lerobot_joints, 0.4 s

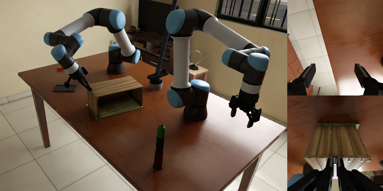R joints 22 38 61 73 74 -150, 573 5 945, -50 10 -86, -20 -98 0, 6. L joints -78 -10 112 102 90 -90, 275 794 1021, -1 -1 -100, -21 -98 1, 84. Camera 1223 1163 1638, -60 -63 -49, -74 67 4
{"right_j1.pos": 21.9, "right_j2.pos": 37.8, "right_j3.pos": 61.5, "right_j4.pos": 73.0, "right_j5.pos": 73.6, "right_j6.pos": -150.3, "right_grip.pos": 7, "left_j1.pos": -78.0, "left_j2.pos": -9.8, "left_j3.pos": 111.7, "left_j4.pos": 101.8, "left_j5.pos": 90.2, "left_j6.pos": -90.1, "left_grip.pos": 98}

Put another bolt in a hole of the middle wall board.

{"right_j1.pos": 22.0, "right_j2.pos": 37.8, "right_j3.pos": 62.3, "right_j4.pos": 73.9, "right_j5.pos": 73.6, "right_j6.pos": -150.3, "right_grip.pos": 0, "left_j1.pos": -77.9, "left_j2.pos": -9.9, "left_j3.pos": 111.8, "left_j4.pos": 102.1, "left_j5.pos": 90.4, "left_j6.pos": -89.9, "left_grip.pos": 98}
